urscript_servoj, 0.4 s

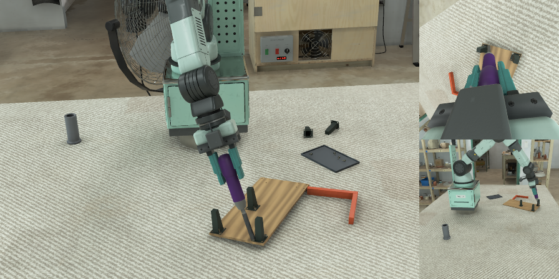R joints 8 46 13 99 23 18 -14, 575 45 164, 31 28 -91, -9 -94 -32, 35. Camera 1819 -7 840, -91 0 -42, 3 100 -4
servoj([0.1388, 0.8077, 0.2292, 1.7335, 0.4081, 0.3090, -0.2458])
rq_move(160)

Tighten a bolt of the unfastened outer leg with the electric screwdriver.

servoj([0.1457, 0.7960, 0.2332, 1.7336, 0.4089, 0.3141, -0.2473])
rq_move(187)
